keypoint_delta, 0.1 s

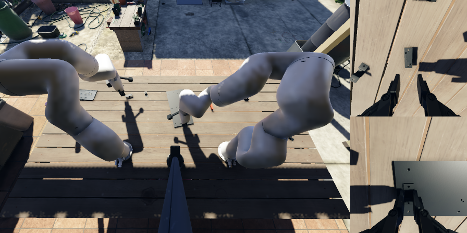R 57 751 360, 0 100 0, -21 0 98, 17. L -386 709 569, 0 100 0, 38 0 -93, 34. Camera 788, 0 89 46, 100 0 0

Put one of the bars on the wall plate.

R501501500503500487497500513 L500500500
